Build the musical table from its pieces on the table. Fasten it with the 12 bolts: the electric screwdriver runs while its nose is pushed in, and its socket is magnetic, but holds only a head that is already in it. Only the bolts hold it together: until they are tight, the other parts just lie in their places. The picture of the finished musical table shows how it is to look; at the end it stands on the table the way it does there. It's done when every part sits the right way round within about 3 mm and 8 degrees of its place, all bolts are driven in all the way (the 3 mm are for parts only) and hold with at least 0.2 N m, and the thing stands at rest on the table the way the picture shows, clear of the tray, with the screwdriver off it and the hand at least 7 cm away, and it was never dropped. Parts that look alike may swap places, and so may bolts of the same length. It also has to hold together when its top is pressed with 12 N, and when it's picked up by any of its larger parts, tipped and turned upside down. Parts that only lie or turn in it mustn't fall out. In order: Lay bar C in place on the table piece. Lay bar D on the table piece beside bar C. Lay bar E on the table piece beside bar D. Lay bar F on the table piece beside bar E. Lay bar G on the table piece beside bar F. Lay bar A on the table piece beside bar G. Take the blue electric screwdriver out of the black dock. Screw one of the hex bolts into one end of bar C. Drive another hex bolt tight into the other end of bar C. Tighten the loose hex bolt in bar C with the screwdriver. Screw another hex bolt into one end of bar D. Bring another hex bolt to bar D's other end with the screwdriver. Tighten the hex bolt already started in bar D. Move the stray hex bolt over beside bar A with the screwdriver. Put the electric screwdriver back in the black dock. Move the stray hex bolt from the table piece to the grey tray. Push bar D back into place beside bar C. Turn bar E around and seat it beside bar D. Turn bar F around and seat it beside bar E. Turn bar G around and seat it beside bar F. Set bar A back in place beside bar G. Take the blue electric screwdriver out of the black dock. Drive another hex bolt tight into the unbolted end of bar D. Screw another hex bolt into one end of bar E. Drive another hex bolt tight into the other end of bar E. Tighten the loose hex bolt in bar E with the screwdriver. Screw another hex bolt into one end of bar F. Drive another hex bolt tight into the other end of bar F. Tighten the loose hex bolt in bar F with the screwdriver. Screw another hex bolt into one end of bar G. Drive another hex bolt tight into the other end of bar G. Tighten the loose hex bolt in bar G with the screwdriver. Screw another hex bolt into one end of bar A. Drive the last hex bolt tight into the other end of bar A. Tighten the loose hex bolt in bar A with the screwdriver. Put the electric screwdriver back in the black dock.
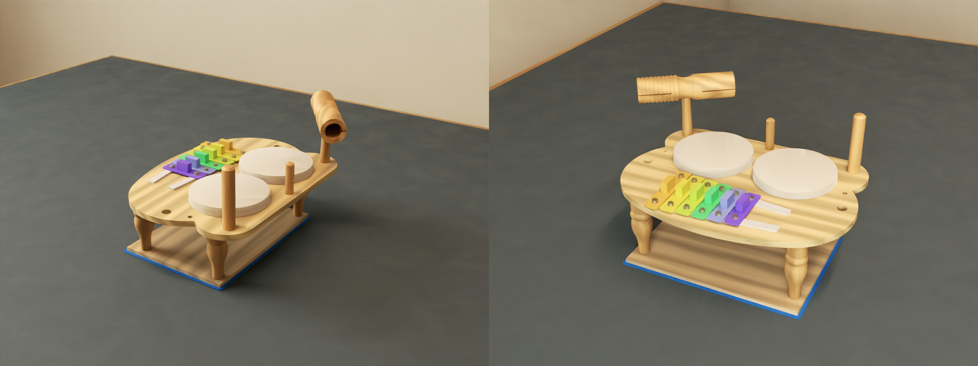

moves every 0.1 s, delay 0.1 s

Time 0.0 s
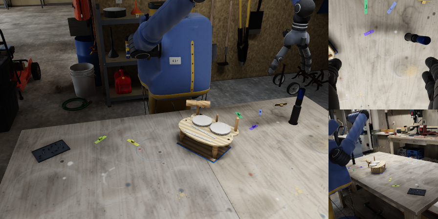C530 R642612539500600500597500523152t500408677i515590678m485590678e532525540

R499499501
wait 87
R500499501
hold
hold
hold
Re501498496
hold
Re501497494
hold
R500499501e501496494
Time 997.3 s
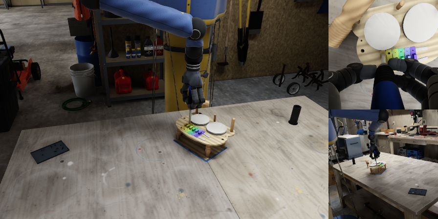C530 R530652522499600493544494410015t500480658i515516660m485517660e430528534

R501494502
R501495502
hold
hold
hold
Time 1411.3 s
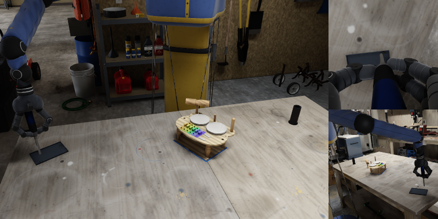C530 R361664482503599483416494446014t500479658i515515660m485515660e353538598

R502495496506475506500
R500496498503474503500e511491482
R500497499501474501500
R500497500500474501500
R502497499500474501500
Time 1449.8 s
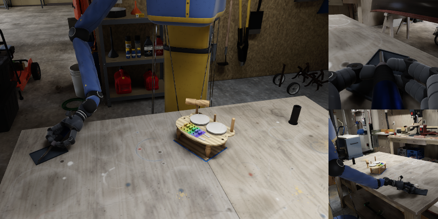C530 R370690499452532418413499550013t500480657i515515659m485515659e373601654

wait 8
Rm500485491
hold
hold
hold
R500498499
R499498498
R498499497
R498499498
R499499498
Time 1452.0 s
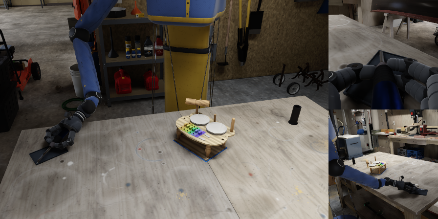C530 R369690497452532418413499550012t500480657i515515659m485515659e373602652

R502498497
hold
R501499497
R501499497
R501499497
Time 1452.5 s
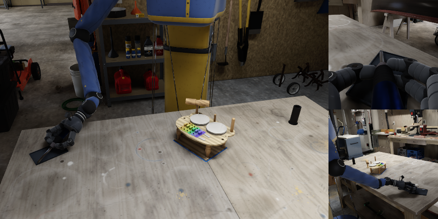C530 R370690496452532418413499550012t500480657i515515659m485514659e374602652

R501498497
R500498498
R499499498
R499499498
R499499498
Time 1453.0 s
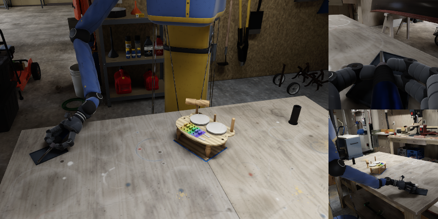C530 R370690495452532418413499550012t500480657i515515659m485514659e374603651

R499500497
R499500497
hold
hold
hold
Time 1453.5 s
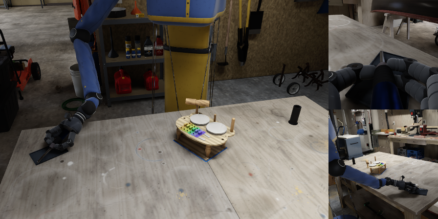C530 R369691495452532418413499550012t500480657i515515659m485514659e374603651

hold
hold
hold
hold
hold
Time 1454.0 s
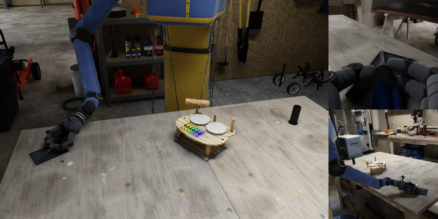C530 R369691495452532418413499550012t500480657i515515659m485514659e374603651

R500499499
R501498500
R501498501
R501497505
R501494513e492494508
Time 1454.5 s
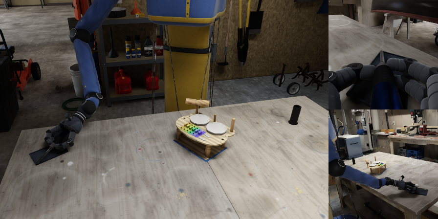C530 R370690496452532418413499550012t500480657i515515659m485514659e374603651

R501492518
R501491515
R502493509
R501496504
hold
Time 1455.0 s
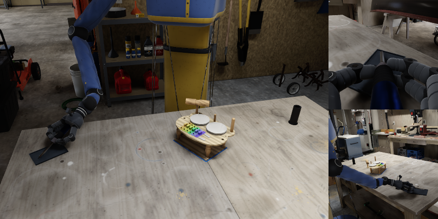C530 R370688502452532418413499550012t500480657i515515659m485514659e371600656

hold
hold
hold
hold
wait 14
R502495501
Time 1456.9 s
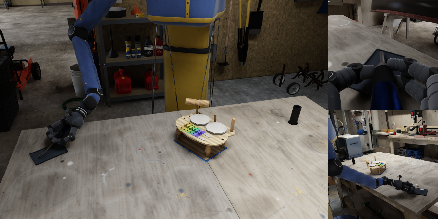C530 R370688502452532418413499550012t500480657i515515659m485514659e371600657

R503487501
R506478502501498500500e488488504
R515471505503494499500
R525469507505490498500
R535472506508486498500e472468511
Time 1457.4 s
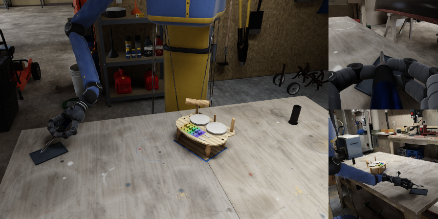C530 R374679503457535417411498545012t500480657i515515659m485514659e366595660

R542477505510482498500
R545477502512479498500e471461503
R545479501513477498500
R542478499514476499500
R539479499515476500500e478463486
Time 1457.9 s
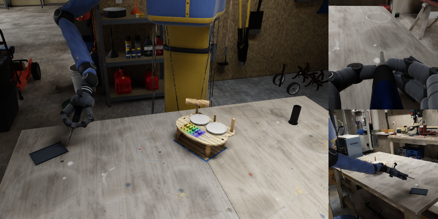C530 R400667504492555417400494506012t500480657i515515659m485514659e350574662

R537479497515476501500
R537480496515476502500
R537481493515476503500
R538481491515476504500e499485456
R538482490514477505500i500488494
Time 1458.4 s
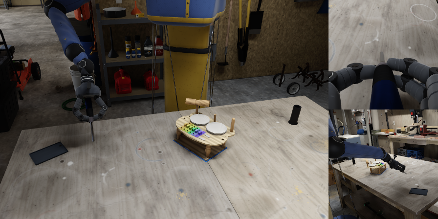C530 R419659502518572433406492466012t500480657i515515659m485514659e345565651

R538483490513477507500e508490443
R541484489513477508500m500486492
R545484488513476509500
R548486489512476510500e525492428
R549487490511477510500
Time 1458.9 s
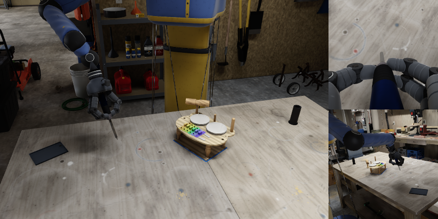C530 R441652497529587461430492429012t500480657i515514659m485514659e351561621

R550489491510478511500e535489427
R550489491508478512500
R551487491507478512500
R551486494506479511500
R552486497505480511500e548484441
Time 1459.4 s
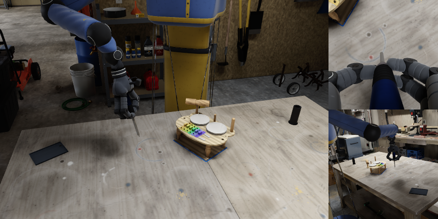C530 R467647493522596485467493406012t500480657i515514659m485514659e370556584

R552487500503481512500e550479443
R554487500502481511500e551464442
R555489500502481511500e554449441
R553489500501483510500e558442444
R553490503500483509500e562441450
